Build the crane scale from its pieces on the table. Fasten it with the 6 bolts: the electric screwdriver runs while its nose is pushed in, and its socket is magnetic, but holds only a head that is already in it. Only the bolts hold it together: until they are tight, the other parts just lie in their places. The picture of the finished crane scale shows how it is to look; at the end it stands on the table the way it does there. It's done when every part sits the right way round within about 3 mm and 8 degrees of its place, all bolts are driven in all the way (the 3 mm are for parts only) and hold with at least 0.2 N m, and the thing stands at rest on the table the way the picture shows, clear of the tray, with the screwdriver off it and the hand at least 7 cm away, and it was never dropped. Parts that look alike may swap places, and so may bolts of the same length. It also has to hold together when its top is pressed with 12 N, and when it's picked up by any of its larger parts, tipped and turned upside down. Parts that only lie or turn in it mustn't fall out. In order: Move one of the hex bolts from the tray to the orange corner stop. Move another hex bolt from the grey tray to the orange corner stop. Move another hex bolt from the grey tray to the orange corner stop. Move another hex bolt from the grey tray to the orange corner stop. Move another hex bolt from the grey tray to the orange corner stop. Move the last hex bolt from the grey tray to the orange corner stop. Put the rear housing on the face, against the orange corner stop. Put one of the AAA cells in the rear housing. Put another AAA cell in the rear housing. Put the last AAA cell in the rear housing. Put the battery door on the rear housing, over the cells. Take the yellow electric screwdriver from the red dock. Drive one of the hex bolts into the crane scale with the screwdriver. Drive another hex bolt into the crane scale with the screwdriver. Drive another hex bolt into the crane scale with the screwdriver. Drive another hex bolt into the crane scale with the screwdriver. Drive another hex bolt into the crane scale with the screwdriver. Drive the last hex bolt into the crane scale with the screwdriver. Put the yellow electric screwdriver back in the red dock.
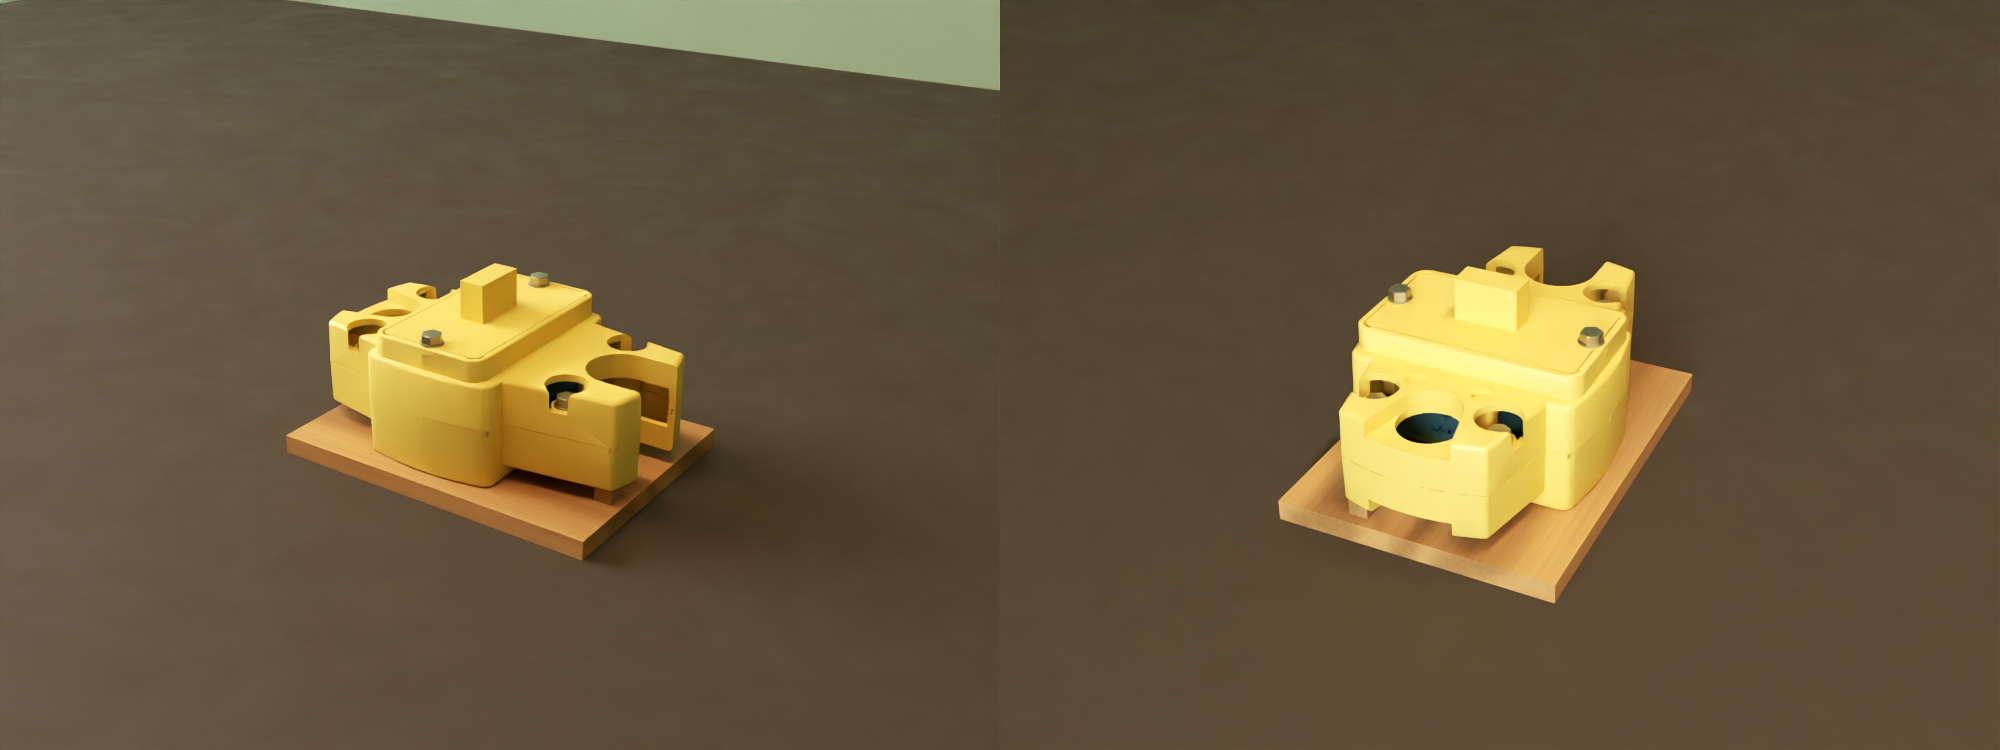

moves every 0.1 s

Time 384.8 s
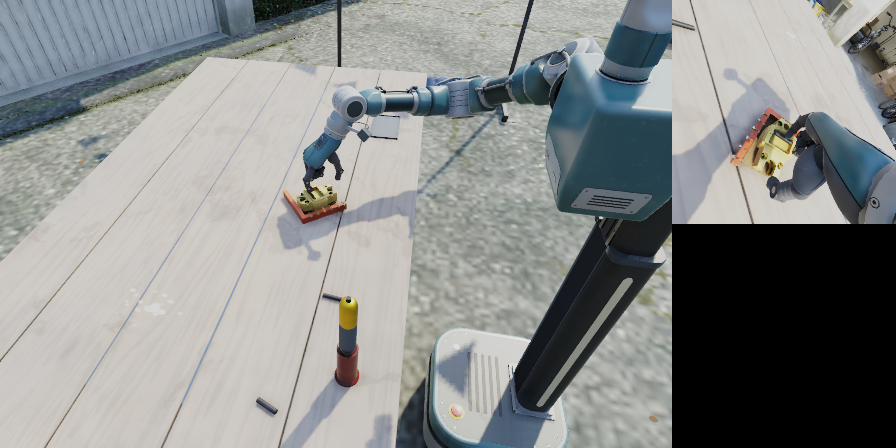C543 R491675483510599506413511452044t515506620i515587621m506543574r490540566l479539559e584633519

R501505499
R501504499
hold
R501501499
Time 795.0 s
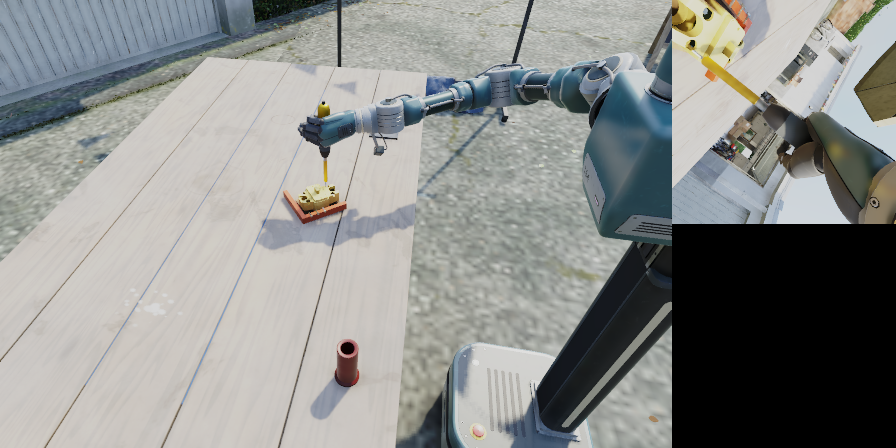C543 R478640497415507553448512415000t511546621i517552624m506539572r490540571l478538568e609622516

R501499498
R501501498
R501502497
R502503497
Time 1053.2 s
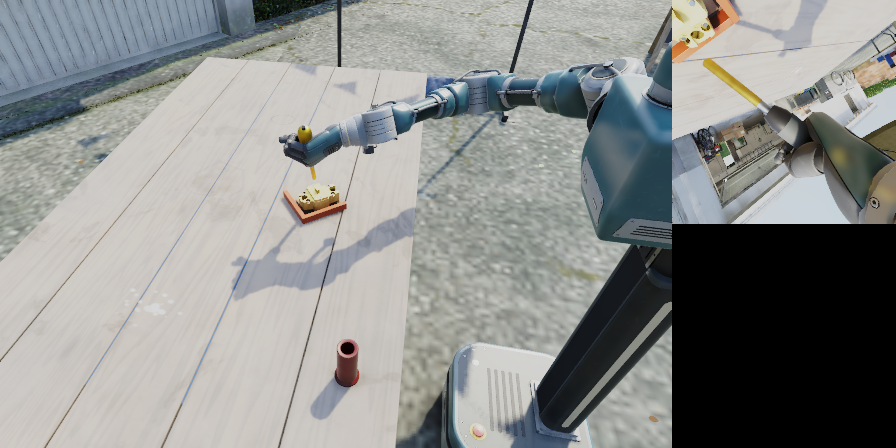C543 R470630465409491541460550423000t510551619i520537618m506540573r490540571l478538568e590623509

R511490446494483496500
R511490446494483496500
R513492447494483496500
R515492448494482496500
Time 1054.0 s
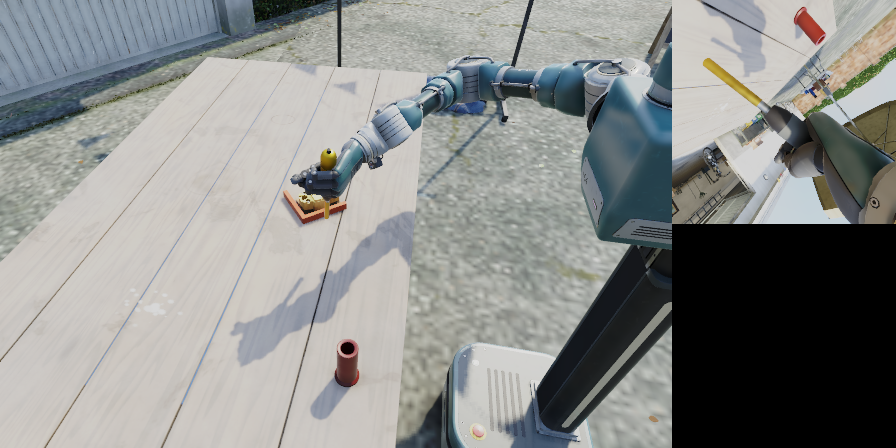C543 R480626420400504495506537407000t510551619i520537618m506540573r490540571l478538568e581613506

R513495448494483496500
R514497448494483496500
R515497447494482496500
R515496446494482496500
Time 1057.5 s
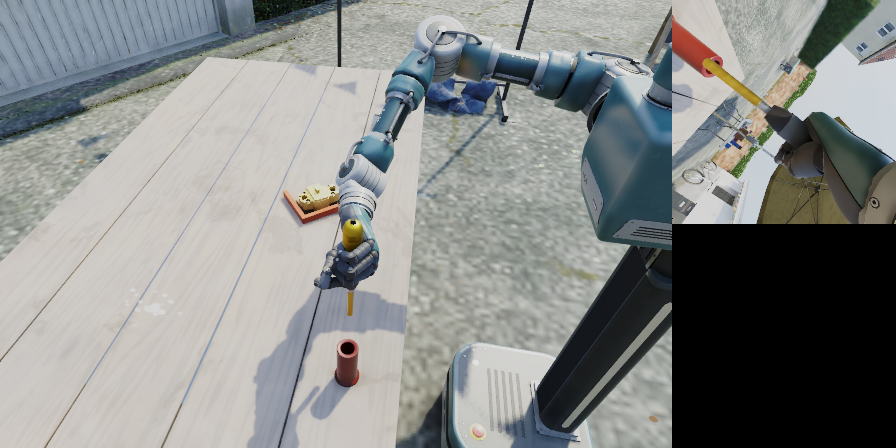C543 R494624355429507430570511429000t510551619i520537618m506540572r490540571l478538568e551580468

R499499471500500499500
R498501472
R498506478e494508479
R499510484500500500500
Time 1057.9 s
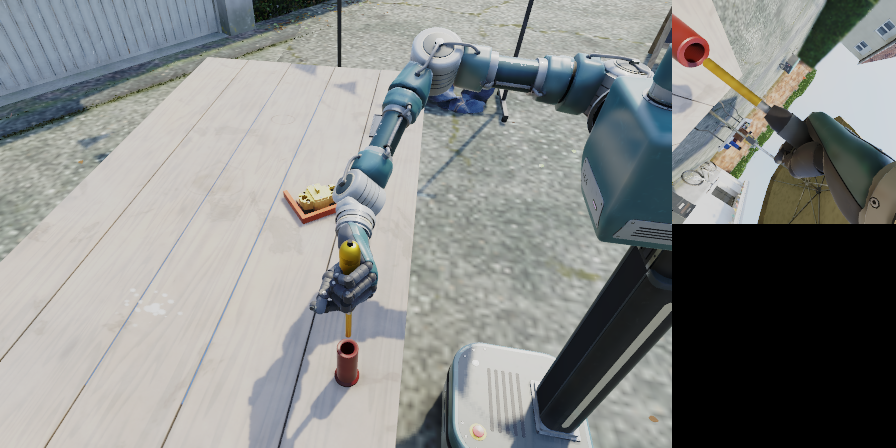C543 R493625345429507430570510429000t510551619i520537618m506540572r490540571l478538568e548583460

R500515492e497512489
R502519497
R501522501
R501523501e499516495
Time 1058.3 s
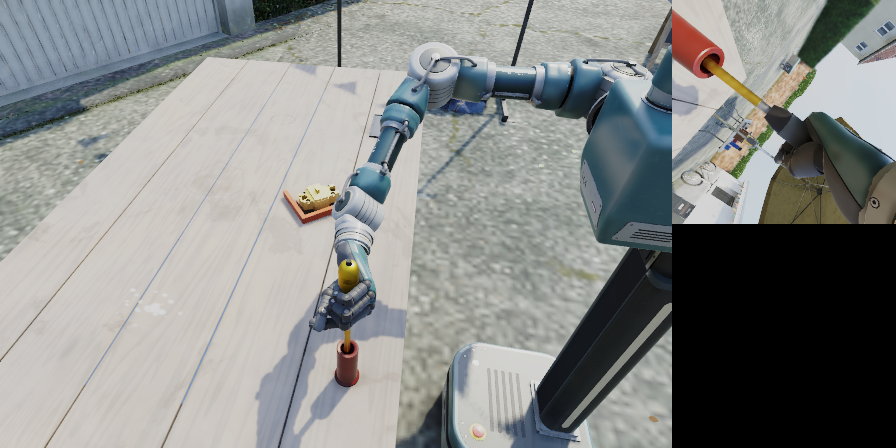C543 R493632343429507430570510429000t510551619i520537618m506540572r490540571l478538568e548589457

R501526500
R502528500e500518493
R503527500
R502527500
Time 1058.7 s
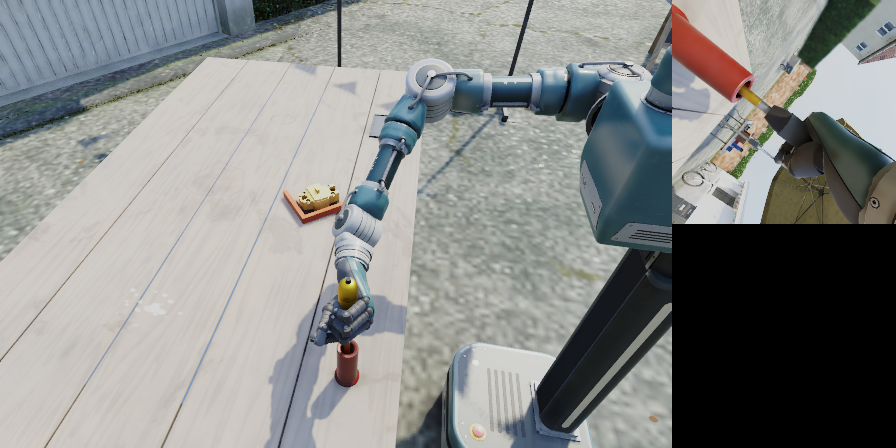C543 R493643343429506430570510429000t510551619i520537618m506540572r490540571l478538568e547596456

R502523499
R501513499
R502506499
hold
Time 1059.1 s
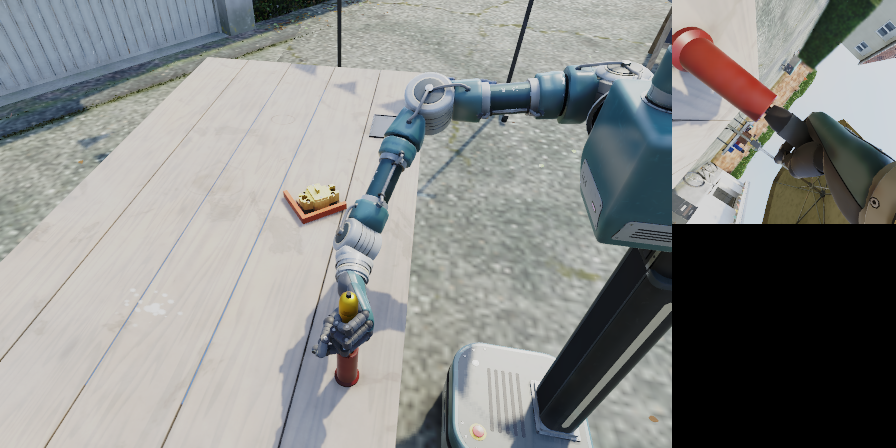C543 R493650343429507430570510429000t510551619i520537618m506540572r490540571l478538568e548602454

R501499499
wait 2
R501500500
R501502500
R501504500
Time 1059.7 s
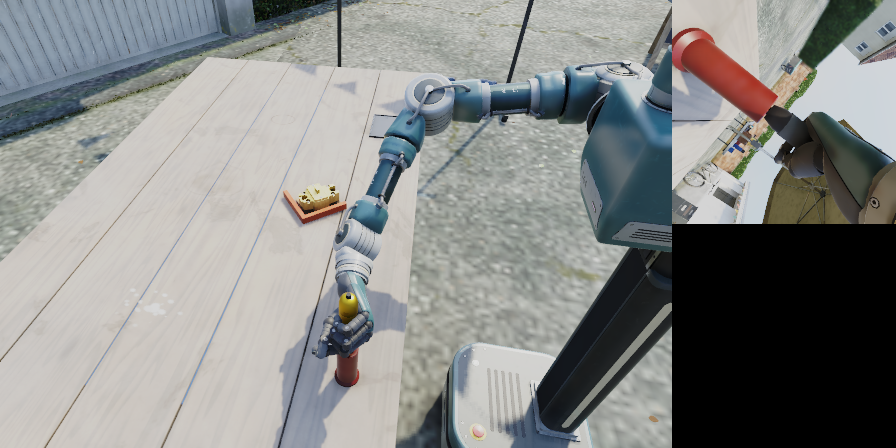C543 R493651343429507430570510429000t510551619i520537618m506540572r490540571l478538568e548602454

R501505500
R501504499e500501495
R501504499
R501504499
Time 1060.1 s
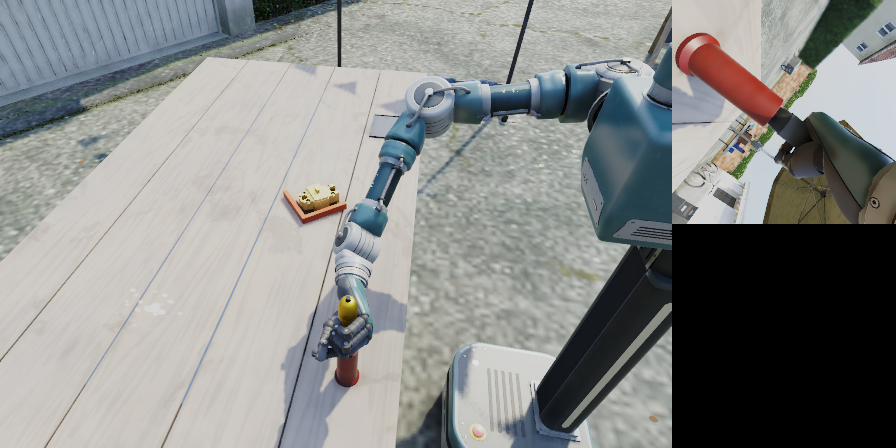C543 R493652343429507430570510429000t510551619i520537618m506540572r490540571l478538568e548603453

R501506500
R501499500
hold
hold
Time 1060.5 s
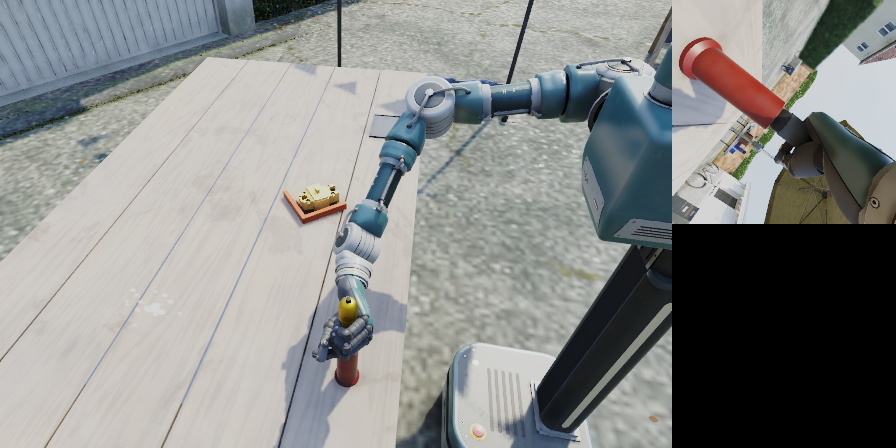C543 R493653343429507430570510429000t510551619i520537618m506540572r490540571l478538568e548603453

hold
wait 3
R501500499500500500500t508517492i502492495r500500497l501500494
Rt507506499i499508504m500501504r500499499l501501494
Rt504477507i498531510m499507528r500500517l502499503
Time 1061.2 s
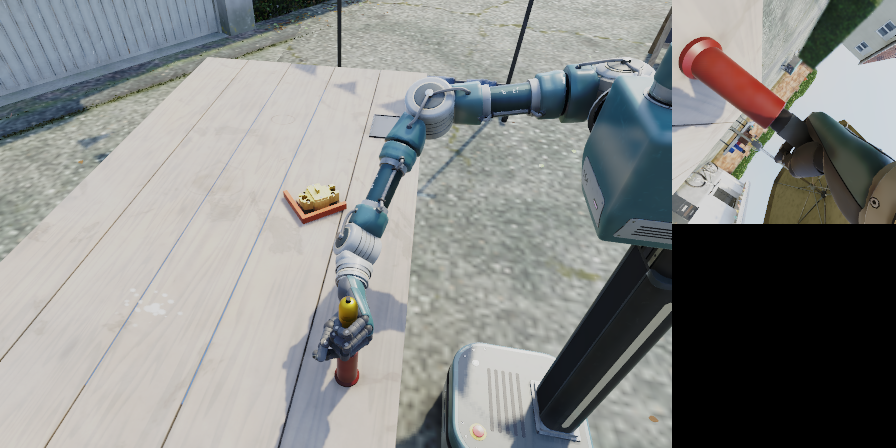C543 R493653343429507430570510429000t509551620i519540619m506540574r490539572l478538569e548604453

Rt499453506i499557508m497540550r498524544l500509527
Rt504443504i499557506m497561548r496554549l495538540
Rt502462499i503534499m497552525r497565531l492564527
Rt505479497i503515497m501526504r500539508l494553508
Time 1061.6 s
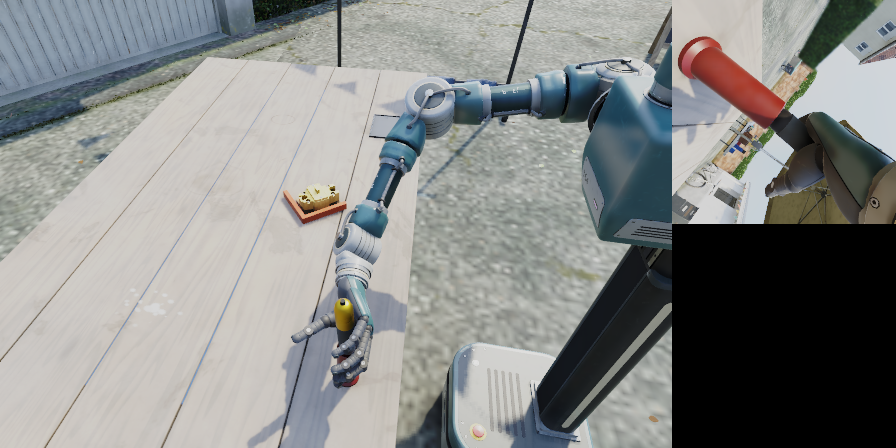C543 R493653343429507430570510429085t512497625i519597626m503596626r486595624l472586609e548604453

Rt504489497i503508498m501513499r501515499l499528495
Ri501505499m501509500r501508498l501510495
R501500501t501496499l501505497
R503500502i500502500r500505499
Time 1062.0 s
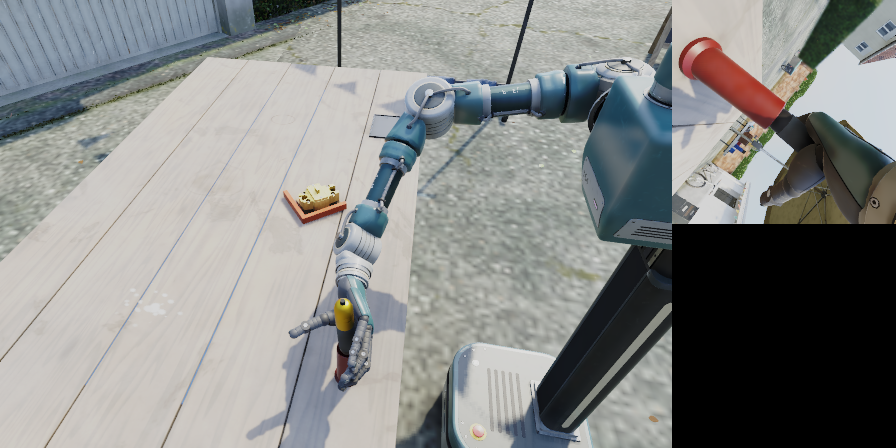C543 R493653343429507430570510429096t515488623i521603625m504606626r488606622l473601604e548604453

R507500504i500502499
R512499507
R515498512
R519497518
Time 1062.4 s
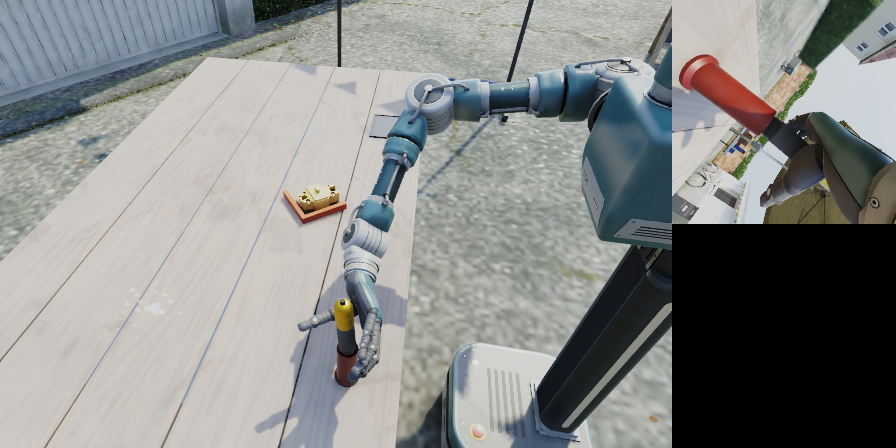C543 R498653347429507430570510429096t515488623i521605624m504606626r488607622l473602603e549604458

R524498524
R529497529
R533496532e515500541
R534496532
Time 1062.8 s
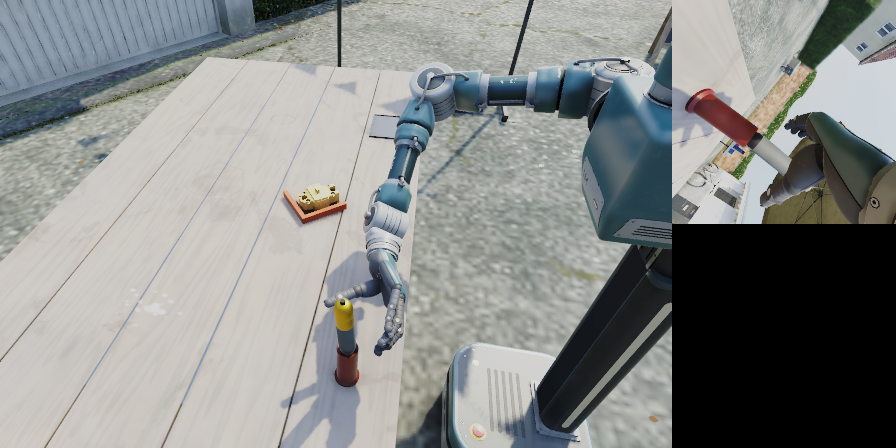C543 R509652359429507430570510429096t515488623i521605624m504606626r488607622l473602603e554605474

R532496528
R523497520
R514498512
R507499504
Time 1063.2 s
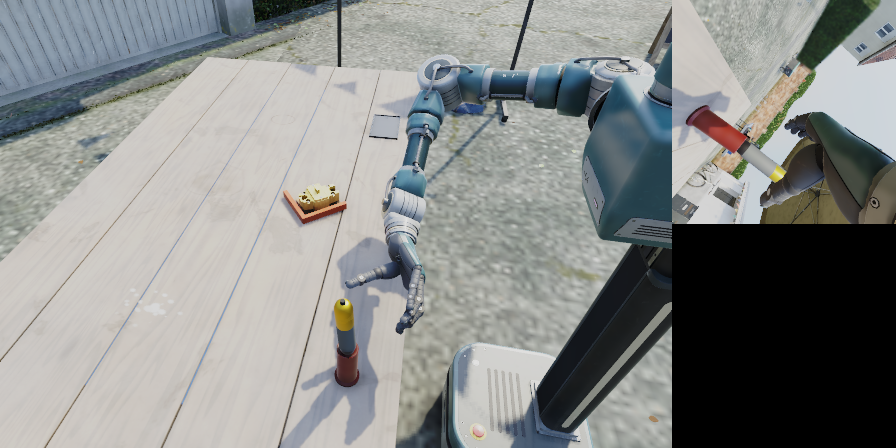C543 R517651367429507430570510429096t515488623i521605624m504606626r488607622l473602603e560606485

R503500500
hold
hold
hold
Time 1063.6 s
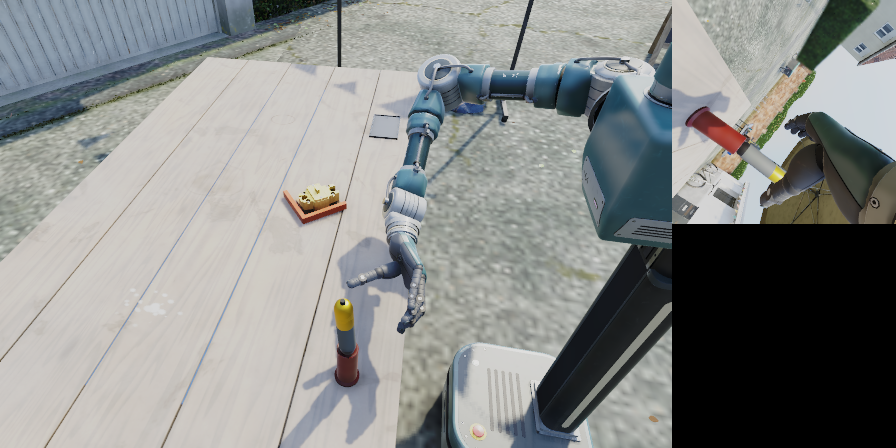C543 R518651367429507430570510429096t515488623i521605624m504606626r488607622l473602603e560606486

hold
hold
hold
hold
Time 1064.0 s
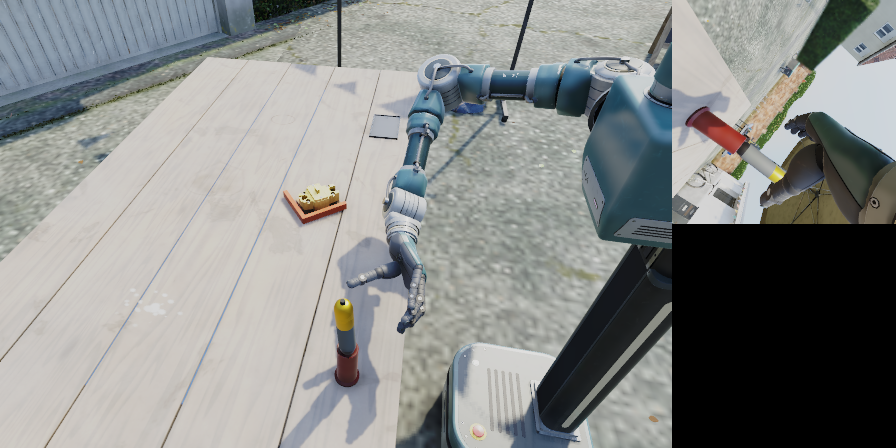C543 R518651367429507430570510429096t515488623i521605624m504606626r488607622l473602603e560606486

done
